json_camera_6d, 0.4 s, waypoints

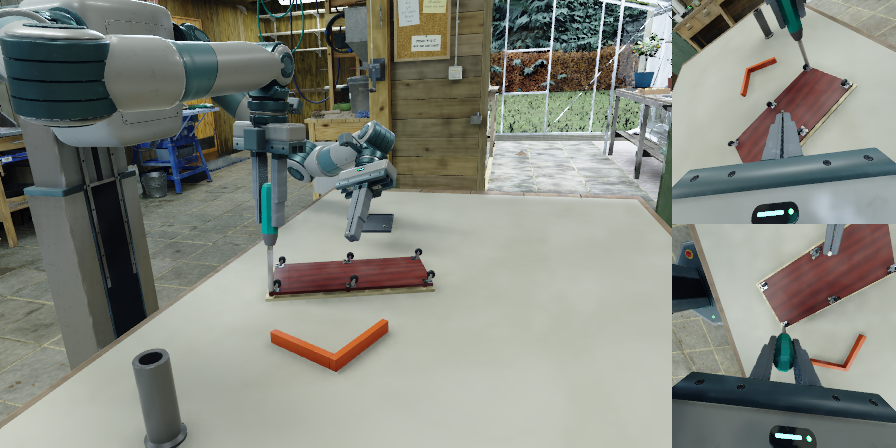R -118 -11 846, -2 97 25, 81 16 -56, 28. L 35 20 970, -23 83 -51, -78 16 61, 2. Base. Camera 1156, -5 -95 -30
{"right": {"position": [-0.118, -0.011, 0.846], "rotation": [0.581, -0.191, 0.791, 0.813, 0.162, -0.559], "gripper": 0.028}, "left": {"position": [0.035, 0.020, 0.970], "rotation": [-0.584, -0.533, -0.613, -0.780, 0.159, 0.605], "gripper": 0.002}, "base": [0.000, 0.000, 0.000]}

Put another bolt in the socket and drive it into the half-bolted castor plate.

{"right": {"position": [-0.118, -0.007, 0.847], "rotation": [0.581, -0.193, 0.791, 0.814, 0.160, -0.558], "gripper": 0.000}, "left": {"position": [0.023, 0.055, 0.940], "rotation": [-0.248, -0.559, -0.791, -0.942, -0.050, 0.331], "gripper": 0.000}, "base": [0.000, 0.000, 0.000]}
